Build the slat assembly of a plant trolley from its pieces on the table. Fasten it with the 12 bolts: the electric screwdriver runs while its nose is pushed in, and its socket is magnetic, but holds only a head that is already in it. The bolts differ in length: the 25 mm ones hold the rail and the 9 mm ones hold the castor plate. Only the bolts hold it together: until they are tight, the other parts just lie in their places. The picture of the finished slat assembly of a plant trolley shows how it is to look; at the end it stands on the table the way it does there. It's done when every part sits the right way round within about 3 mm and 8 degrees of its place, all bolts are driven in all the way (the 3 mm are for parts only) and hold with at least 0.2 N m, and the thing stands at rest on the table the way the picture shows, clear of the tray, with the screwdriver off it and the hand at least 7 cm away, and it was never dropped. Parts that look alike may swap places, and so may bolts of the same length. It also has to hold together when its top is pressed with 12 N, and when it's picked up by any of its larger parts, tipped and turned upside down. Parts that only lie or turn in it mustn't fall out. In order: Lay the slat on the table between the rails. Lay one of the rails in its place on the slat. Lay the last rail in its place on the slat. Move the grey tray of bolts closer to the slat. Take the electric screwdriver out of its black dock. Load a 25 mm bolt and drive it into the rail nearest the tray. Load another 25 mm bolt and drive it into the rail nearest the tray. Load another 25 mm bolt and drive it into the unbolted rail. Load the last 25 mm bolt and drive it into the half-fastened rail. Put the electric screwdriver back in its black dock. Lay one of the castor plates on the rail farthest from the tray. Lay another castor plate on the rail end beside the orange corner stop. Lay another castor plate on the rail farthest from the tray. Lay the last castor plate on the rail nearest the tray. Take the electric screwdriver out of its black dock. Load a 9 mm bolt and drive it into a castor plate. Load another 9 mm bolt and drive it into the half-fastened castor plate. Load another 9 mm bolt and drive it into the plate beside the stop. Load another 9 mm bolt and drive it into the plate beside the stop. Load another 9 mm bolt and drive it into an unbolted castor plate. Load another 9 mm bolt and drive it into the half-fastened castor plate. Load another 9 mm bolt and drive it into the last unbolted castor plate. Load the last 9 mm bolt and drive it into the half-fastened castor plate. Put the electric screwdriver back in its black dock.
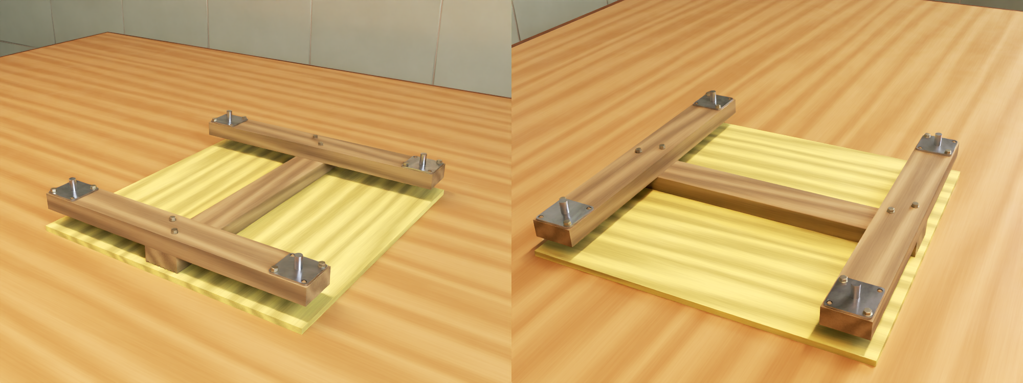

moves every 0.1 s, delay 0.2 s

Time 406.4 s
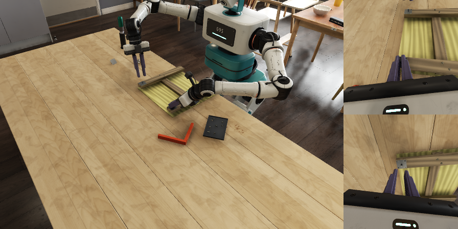C541 R459689549513595472592499539022e472624640 L499699497444570545563499578006e612653468

R488502517502497502500
R482502525502496502500
R476502533503496502500
R472501539503495503500 L500500500
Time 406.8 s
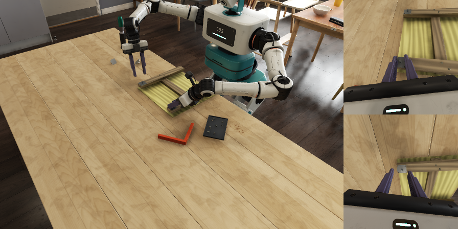C541 R454690556512596474590501543058e471625644 L499699498445570546563499578022e612653468

R470500541504494503500 L500491500
R469500542504494503500e502499516 L500481500
R468502543504494503500 L499475499
R467503544504494504500 L498476499
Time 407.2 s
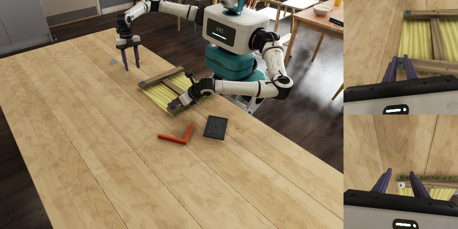C541 R441690574510598480586502550058e472626653 L499695498445570546563499578022e612652467

R468504543505494504500 L498485499
R469505542505494503500
R469506541505494503500
R468507542504494503500
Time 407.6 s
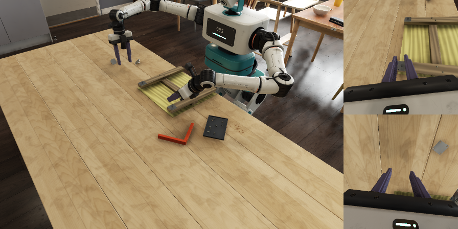C541 R427692593506599487581503559058e473627658 L499688497445570545563499578022e611649467

R469507542504494503500e500501501
R470507541505494503500 Le500498500
R470506540505494503500
R471508539504494502500
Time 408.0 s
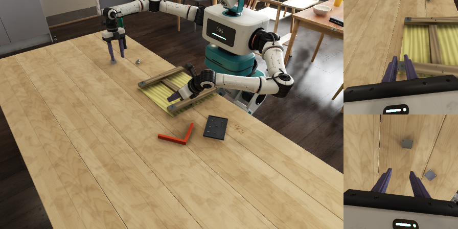C541 R415695610504600492576502565058e473628659 L499688497445570546563499578022e611650467

R476512533504495502500
R481511523504496502500
R487509514503497502500
R493508506
